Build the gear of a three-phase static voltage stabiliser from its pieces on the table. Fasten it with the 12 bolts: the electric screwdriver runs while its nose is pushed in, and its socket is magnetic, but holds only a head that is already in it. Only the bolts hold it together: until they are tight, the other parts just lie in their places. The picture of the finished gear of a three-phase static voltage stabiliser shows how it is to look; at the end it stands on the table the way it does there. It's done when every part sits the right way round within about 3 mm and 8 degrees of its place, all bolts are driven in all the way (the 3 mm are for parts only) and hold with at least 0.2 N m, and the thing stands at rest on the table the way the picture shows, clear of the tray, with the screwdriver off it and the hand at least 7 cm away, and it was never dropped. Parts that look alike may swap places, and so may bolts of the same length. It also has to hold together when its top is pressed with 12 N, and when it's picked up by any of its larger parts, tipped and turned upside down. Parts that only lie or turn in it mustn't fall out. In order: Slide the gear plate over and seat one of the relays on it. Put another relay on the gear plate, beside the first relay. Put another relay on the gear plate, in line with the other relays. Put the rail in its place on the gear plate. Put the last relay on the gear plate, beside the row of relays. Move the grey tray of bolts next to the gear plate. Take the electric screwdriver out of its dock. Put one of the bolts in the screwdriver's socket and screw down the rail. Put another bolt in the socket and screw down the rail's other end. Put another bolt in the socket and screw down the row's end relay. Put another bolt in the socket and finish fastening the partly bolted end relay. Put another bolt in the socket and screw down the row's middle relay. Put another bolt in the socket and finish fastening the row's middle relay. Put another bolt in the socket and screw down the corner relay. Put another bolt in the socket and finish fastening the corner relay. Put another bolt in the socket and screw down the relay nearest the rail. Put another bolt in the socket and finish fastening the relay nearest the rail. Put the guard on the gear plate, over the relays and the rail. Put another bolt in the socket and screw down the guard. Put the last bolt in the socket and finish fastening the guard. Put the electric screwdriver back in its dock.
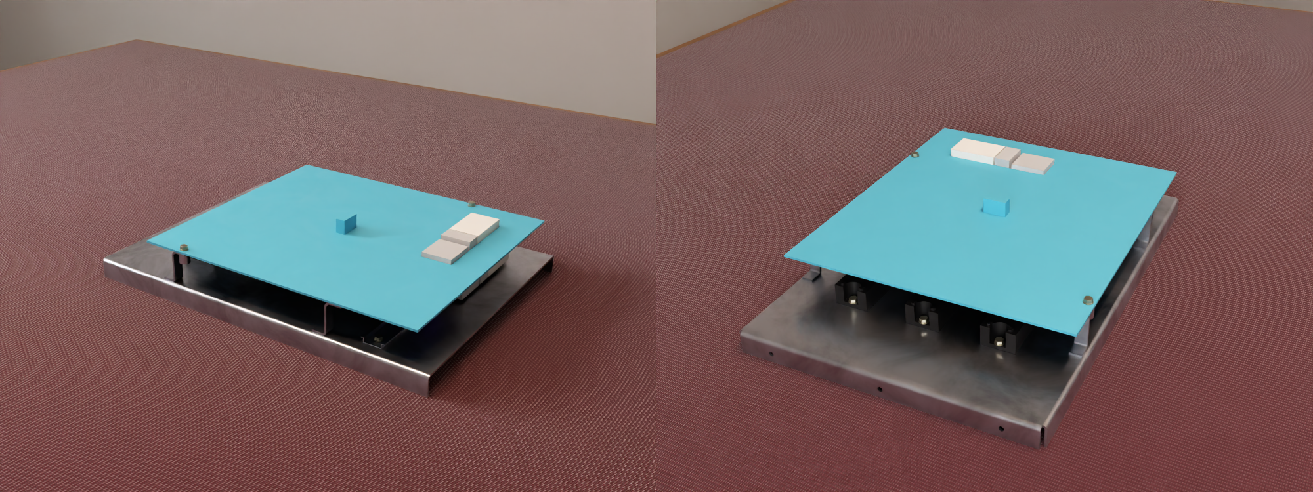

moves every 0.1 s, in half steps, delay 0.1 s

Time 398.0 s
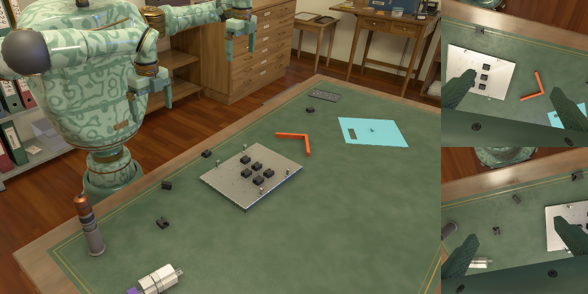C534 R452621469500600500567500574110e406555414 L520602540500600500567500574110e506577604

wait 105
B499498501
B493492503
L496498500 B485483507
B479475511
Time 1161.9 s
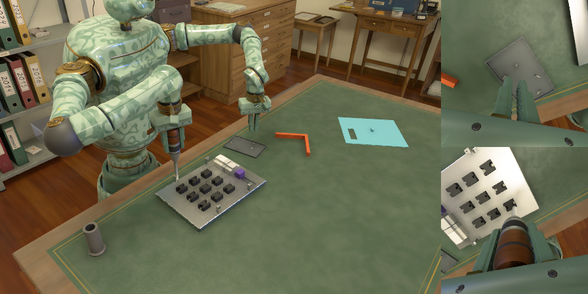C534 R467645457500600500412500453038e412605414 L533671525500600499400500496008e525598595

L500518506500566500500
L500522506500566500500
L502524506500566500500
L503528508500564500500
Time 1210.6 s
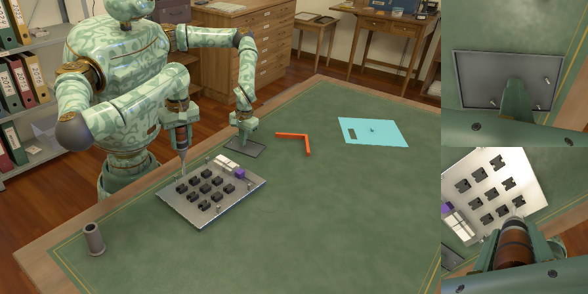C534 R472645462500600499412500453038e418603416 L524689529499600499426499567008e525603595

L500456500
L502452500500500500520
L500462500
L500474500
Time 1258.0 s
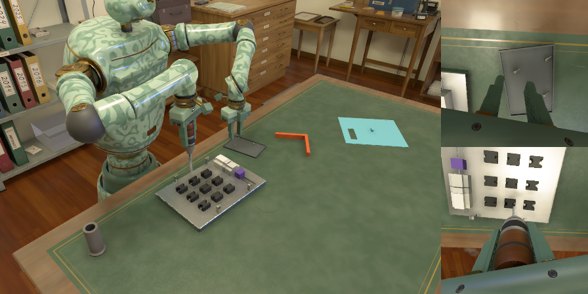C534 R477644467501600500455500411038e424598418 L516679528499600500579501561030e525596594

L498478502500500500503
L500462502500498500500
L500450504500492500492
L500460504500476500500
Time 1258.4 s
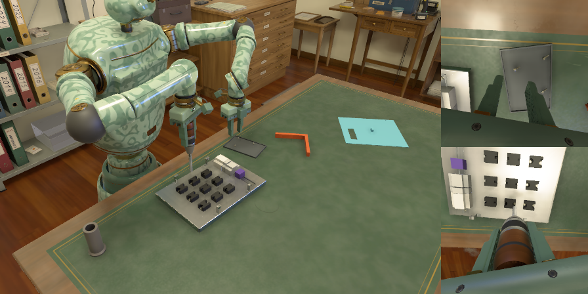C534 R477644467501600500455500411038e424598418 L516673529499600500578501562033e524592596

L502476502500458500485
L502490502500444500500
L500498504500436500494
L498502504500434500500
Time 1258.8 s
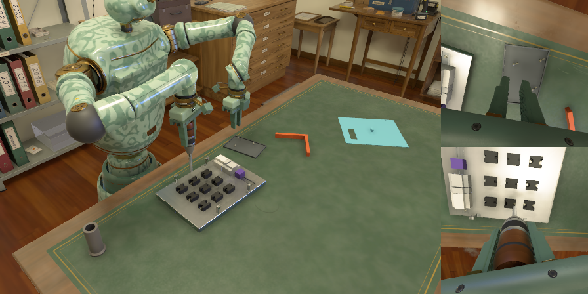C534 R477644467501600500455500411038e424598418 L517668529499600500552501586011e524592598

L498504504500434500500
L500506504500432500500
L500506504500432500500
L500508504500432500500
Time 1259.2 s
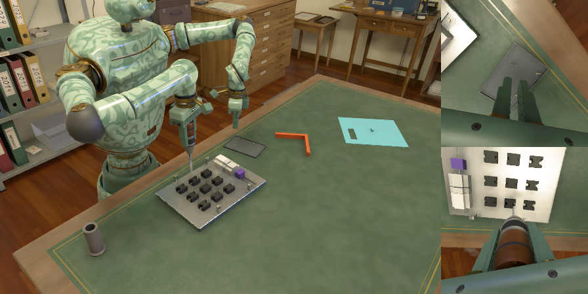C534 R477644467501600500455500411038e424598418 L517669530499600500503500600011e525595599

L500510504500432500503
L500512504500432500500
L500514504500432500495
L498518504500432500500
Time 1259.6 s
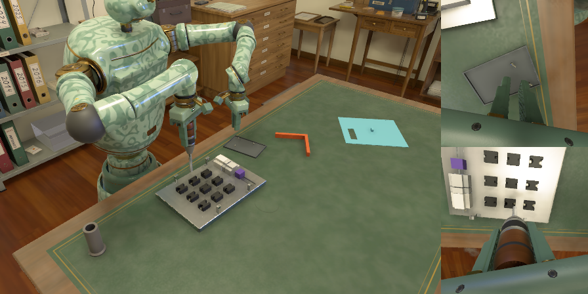C534 R477644467501600500455500411038e424598418 L517672530499600500452500588014e525599600

L500518504500434498500
L500520504500432498500
L500522504500434500500
L500524504500436500500
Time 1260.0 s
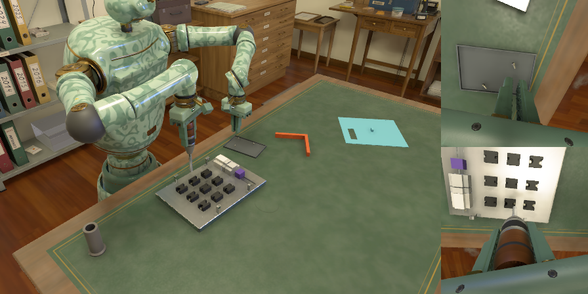C534 R477644467501600500455500411038e424598418 L517677531500600500414500552008e525604601

L498526502500440500500
L498532502500458500500
L500536502500476500500
L500530502498488498500
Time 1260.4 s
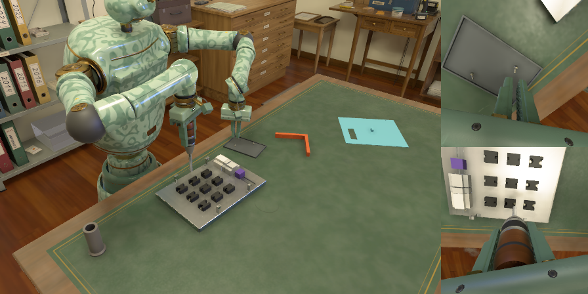C534 R477644467501600500455500411038e424598418 L517683531499600500401499516008e525611601

L498522502
L498510502500500500500
hold
hold
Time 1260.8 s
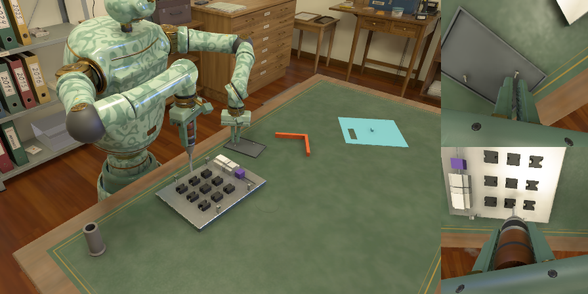C534 R477644467501600500455500411038e424598418 L517688532500600500401500512008e525612601

hold
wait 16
L498502500
L498506500
L498508500
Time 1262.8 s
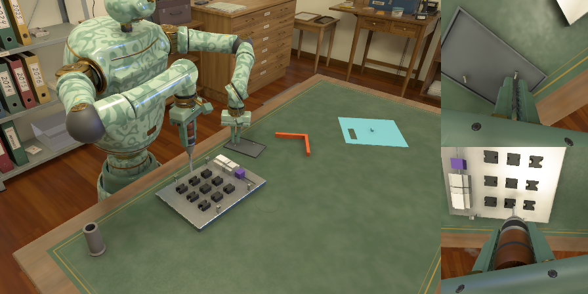C534 R477644467501600500455500411038e424598418 L517688532500600500401500513008e525613601

L498508500
L498508500
L500508502
L500508502
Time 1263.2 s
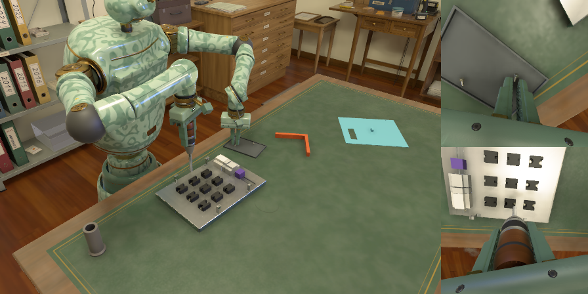C534 R477644467501600500455500411038e424598418 L517690532500600500401500513008e525614601

L498508502
L498506500
hold
L498498500
hold
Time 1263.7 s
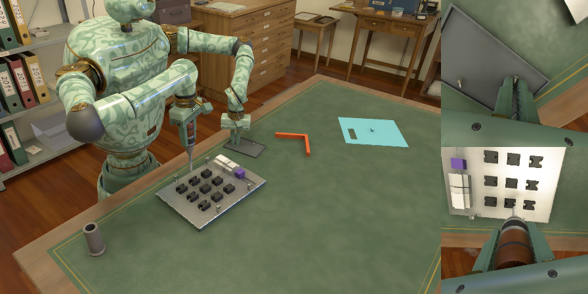C534 R477644467501600500455500411038e424598418 L517692532500600500401500512008e525615600

hold
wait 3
L500500500500500500492
hold
hold
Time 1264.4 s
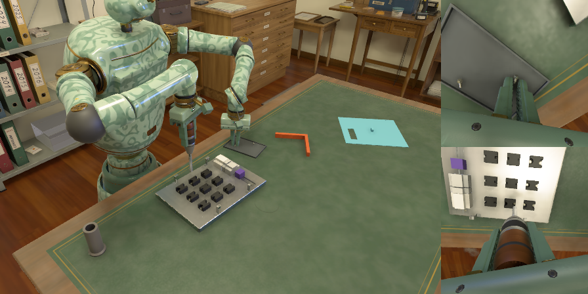C534 R477644467501600500455500411038e424598418 L517692531500600500401500512001e525615600

hold
hold
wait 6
R502494506 L500494500
R505490516 L500486500
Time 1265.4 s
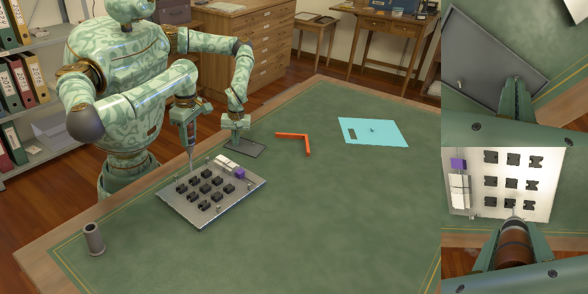C534 R478644467501600500455500411038e425598418 L517691531500600500401500513002e525615600

R513482533 L498472500498500500500
R524474554 L496456500496502502500
R532470571 L492448497487504507500
R536468581 L483454487468510518500
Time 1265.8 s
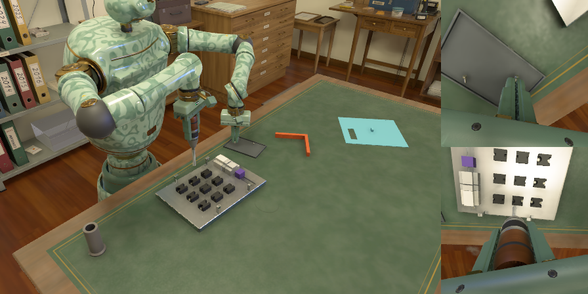C534 R482640476501600500455500411038e436595424 L516684531499600497401499514002e525611604

R535468585 L476464478452516526500
R539472585 L472468472441520529500
R542474582 L472470470436520527500
R538472581 L472470470434518527500
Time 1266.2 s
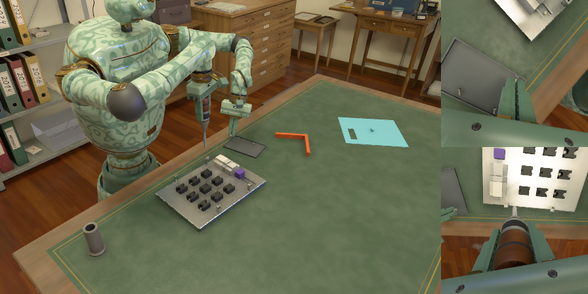C534 R491634494500600499455500411038e451591439 L511676526477590463405488529002e521619620

R534468581 L472472472434516527500
R532466575 L472474474432516523500
R527470562 L474476476430512520500
R521480542 L478480476432508521500
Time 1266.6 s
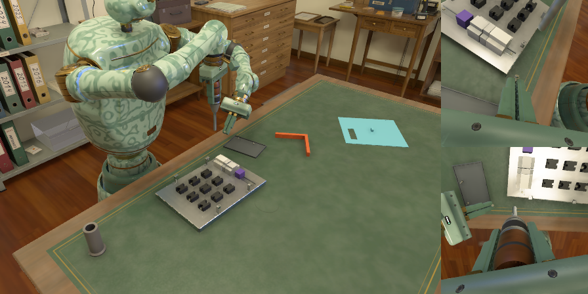C534 R499628511500600499455500411038e460586454 L505670520456556430412490547002e513632629

R512488525 L482482478440506517500
L487488485457504511500
L489494491473502506500
R498496500
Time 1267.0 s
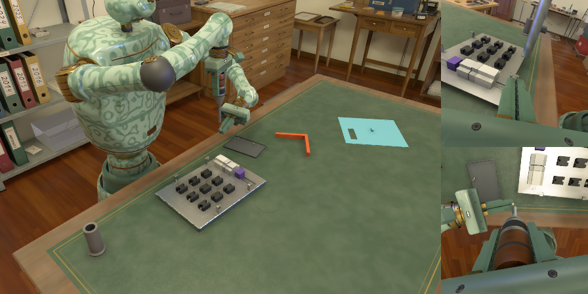C534 R501626516501600500455500411038e461585457 L502666516449522417415499553002e506644629

hold
hold
hold
hold
hold
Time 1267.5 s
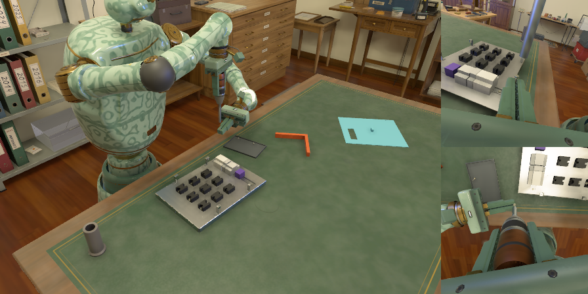C534 R501626516501600500455500411038e461585457 L501666516448519416415500553002e506645629

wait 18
L498496500496500502500
L498488500487500509500
L496480498479500514500
L496476498475500516500
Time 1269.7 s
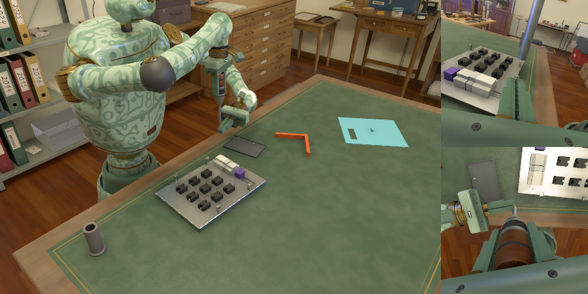C534 R501626516501600500455500411038e461585457 L501664516448509415415500553002e504648629

L496476498475500514500
L498480500483500509500
L498484498490500505500
L498488498496500504500
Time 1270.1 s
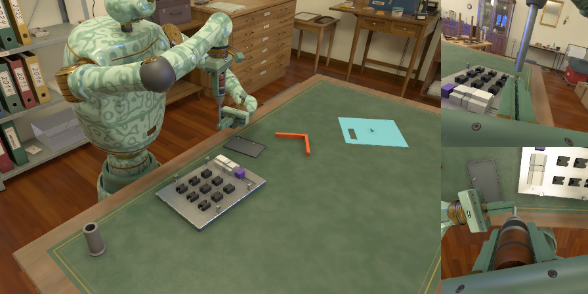C534 R501626516501600500455500411038e461585457 L501660515447493415415500553002e501653627

L498492500
L498496500
hold
L498500498502500498500
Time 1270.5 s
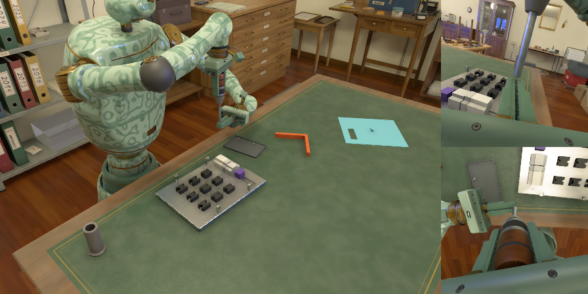C534 R501626516501600500455500411038e461585457 L501659515447492415415500553002e501653627

L496498498506500495500
L498496502515500489500
L502494504523500486500
L503496508527500484500
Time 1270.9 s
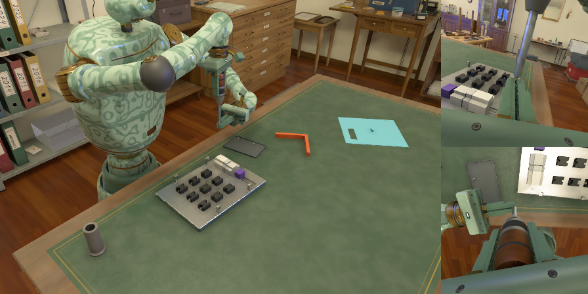C534 R501626516500600499455499411038e461584457 L501659515448506415415500553002e504647629

R500498500500510498500 L503496508523500486500
R500498500500540500500 L500496506513500493500
R500496500498566500500e506516504
R498496498498576500500 L498498502500502500500
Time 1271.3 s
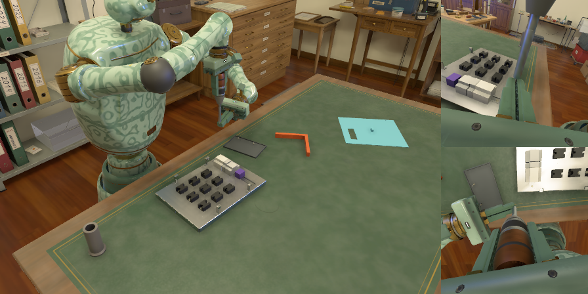C534 R501626516501600500432500427038e462587457 L501658516449519416415500552001e507641631

R498498498498580500500
R498498498498580500500
R498496500498578500500
R498496500498576500500 L500500502
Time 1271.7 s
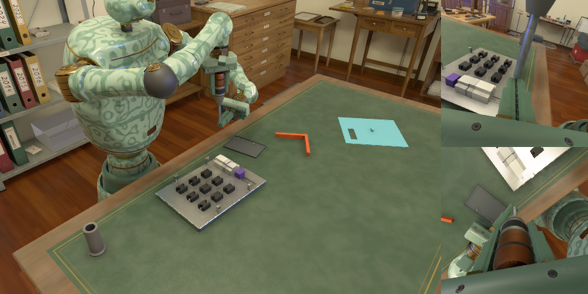C534 R501626516500600500402500479038e463590458 L501658516448519417415499553002e507641630

R498498500498566500500
R498498500498538500500
R498496500
hold
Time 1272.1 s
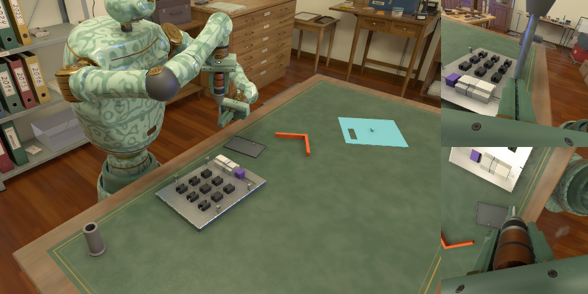C534 R501626516500600500401500511038e463592458 L501659516448518417415500553002e507641630

hold
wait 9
L498500500500500500514
L498500500500500500509
hold
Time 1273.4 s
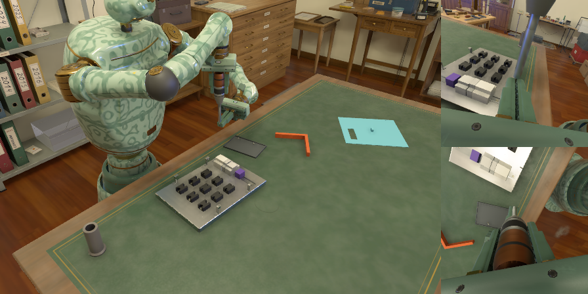C534 R501626516500600499401500510038e463592458 L501659516448518417415499553016e507642630

hold
L500498502
L503500508
L507502515
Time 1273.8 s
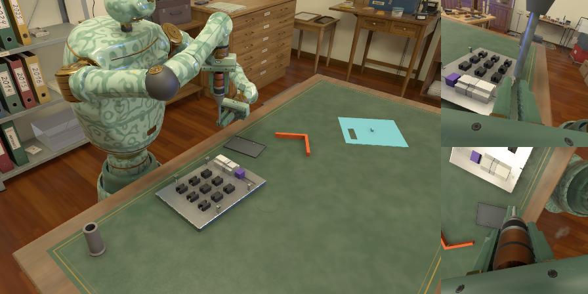C534 R501626516500600499401500510038e463592458 L501659516448518417415500553011e507641631

R498492500 L515506517502500498500
R498484500 L521512516504500496503
R495480492500498500500 L515516485511502493500
R491482481500492500500 L507518442517502487495e539488445
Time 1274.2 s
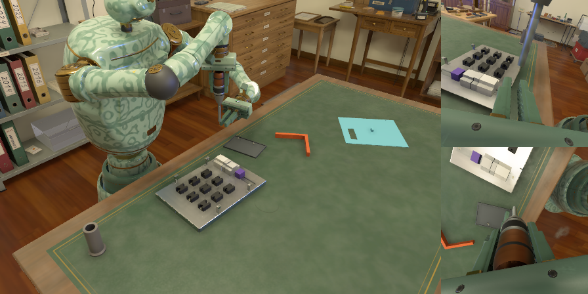C534 R501624516500600499400500510038e463590458 L505661519448522417415500553014e508640630

R483498459500484500500 L505518412521502484500
R473516438500478500500 L508518400525502484500
R468528425500472500500 L508514400525502484500
R466534419500470502500 L508512402524502482500
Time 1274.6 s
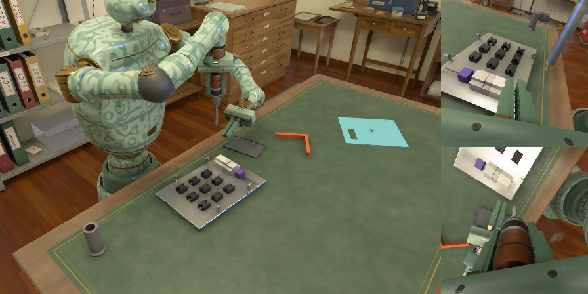C534 R497626505501600499400501496038e456592446 L507665500449540424417500555004e518636609

R466534421500470502500 L508514406524502482500
R462532423500470500500 L505514408526504482500
R464528423500470500500e441524437 L506514406526504482500
R468528423500472500500 L508514404526502482500
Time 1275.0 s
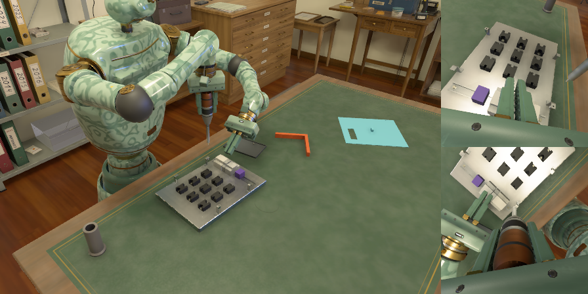C534 R489634487501600499404501473038e444597431 L508669479453559435419500558004e520628582

R469534431500474502500 L505518414521502486500
R471538441498476502500 L502522428517502487500
R479542462498484500500 L498532450511500491500
R489544483500492500500 L492540471
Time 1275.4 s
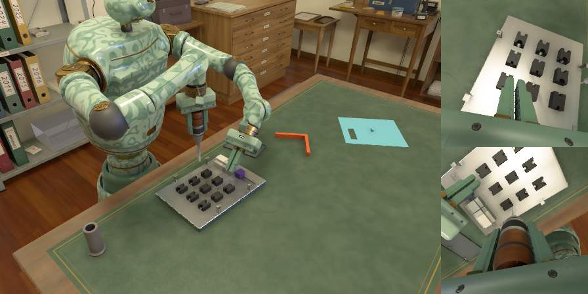C534 R483643473500600499411500455038e432602422 L509673461458573445420500560004e513623560

R498536496 L491536485
R500522500 L495524494500500498500
R498508502 L496512498
hold
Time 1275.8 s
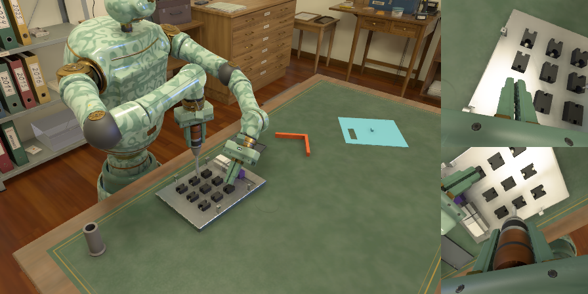C534 R482650472500600499412500453038e431606421 L507681458459574446420500560004e510626556

hold
hold
hold
L500500502
L500504502
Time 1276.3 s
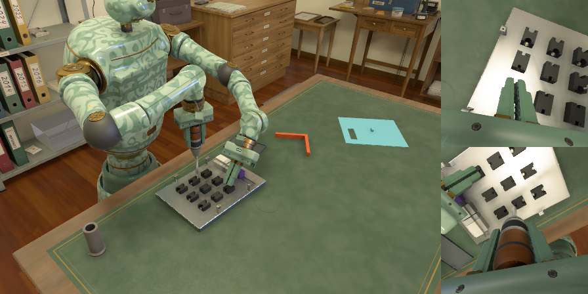C534 R482650472500600499412500453038e431606421 L507681458460574446420500560004e510626556

L500506500
L498506500
L498508502
L500508502
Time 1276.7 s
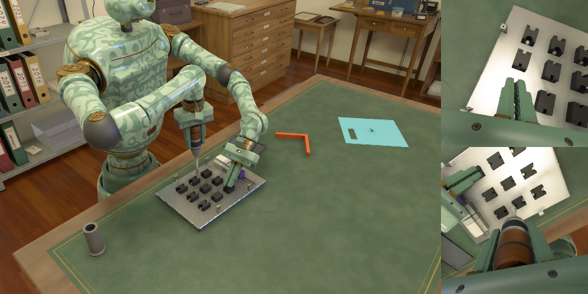C534 R482650472500600499412500453038e431606421 L507683458460574446420500560004e510627556

L500508500
hold
hold
hold
hold
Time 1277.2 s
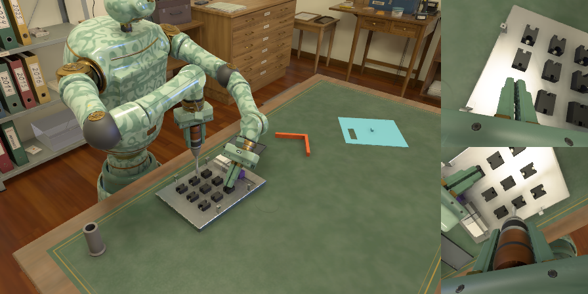C534 R482650472500600499412500453038e431606421 L507683458459574446420500560004e510628556

hold
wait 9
R500500500
R500504498
R500506498
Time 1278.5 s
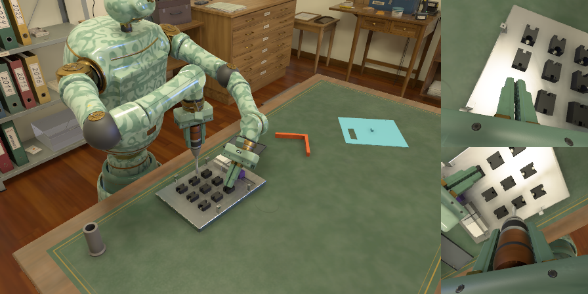C534 R482651472500600499412500453038e431606421 L507683458459574446420500560004e510628556

R498508498
R498508500
R498508500
R500508500
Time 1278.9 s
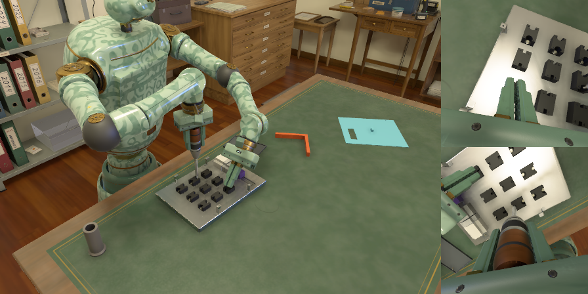C534 R482653472500600499412500453038e431607421 L507683458459574446420500560004e510628556

R500506500
R500506502
R500506502
R500504500
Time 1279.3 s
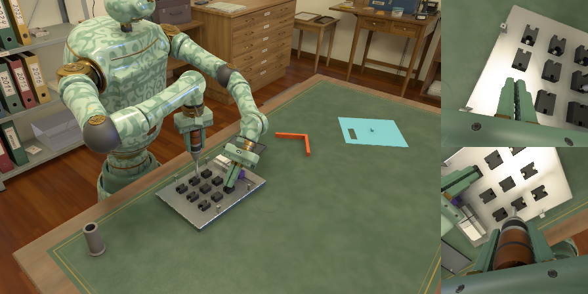C534 R482655472500600499412500453038e431609421 L507683458459574446420500560004e510628556

R500504500
R500498500 L500500500500500500500
hold
hold
hold
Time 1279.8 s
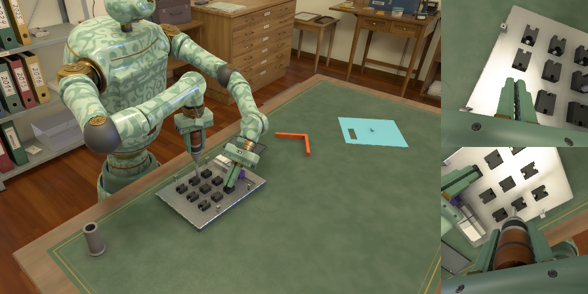C534 R482655472500600499412500453038e431609421 L507683458459574446420500560004e510628556

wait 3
R500496500
R500494500
R502496500
hold
R500500502
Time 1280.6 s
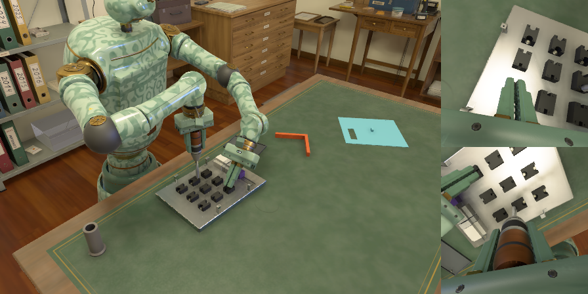C534 R482655472500600499412500453038e431609421 L507683458459574446420500560004e510628556

R500498504
hold
R498496504
R496498502
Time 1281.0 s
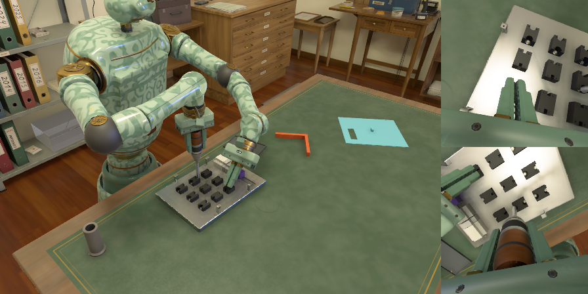C534 R482655472500600499412500453038e432609422 L507683458459574446420500560004e510628556

R496498498
hold
R500496498
hold
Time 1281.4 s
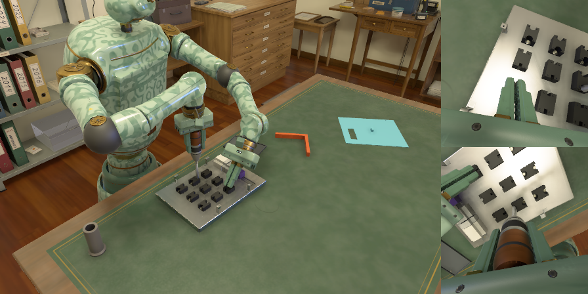C534 R482655472500600499412500453038e431609421 L507683458459574446420500560004e510628556

R502496500
R500498500
R498498502
R498500502
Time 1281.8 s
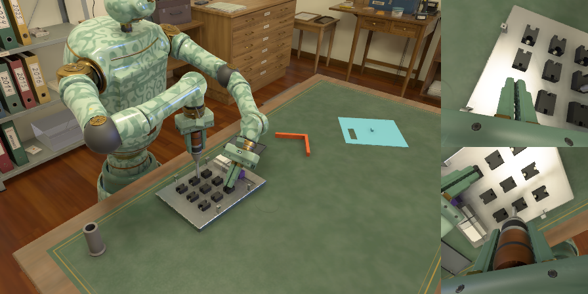C534 R482656472500600499412500453038e431609421 L507683458459574446420500560004e510628556

R500506502
R500508500
R500506500
R500504500500500498500
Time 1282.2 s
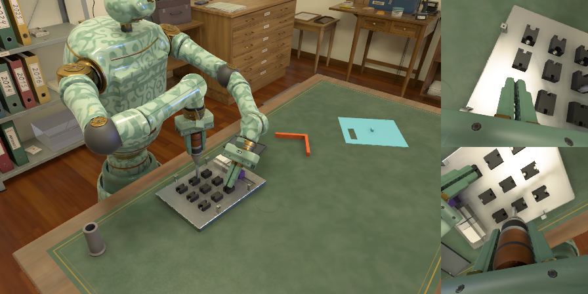C534 R482657472500600499412500453038e431610421 L507683458459574446420500560004e510628556

hold
R500496500500500500500
hold
hold
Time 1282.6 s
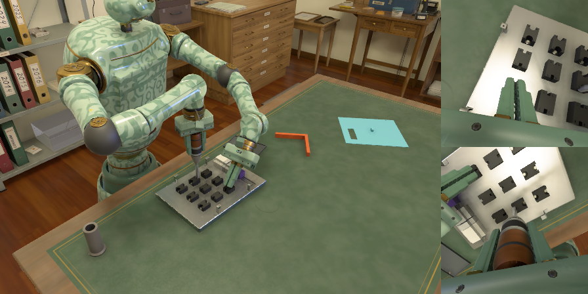C534 R482657472500600499412500453038e431610421 L507683458459574446420500560004e510628556

hold
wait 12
R500500502500500498500
R500504502
R500506500
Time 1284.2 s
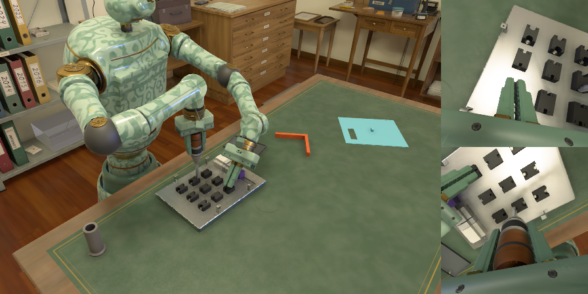C534 R482657472500600499412500453038e431610421 L507683458459574446420500560004e510628556

hold
R500504500
hold
R500506502
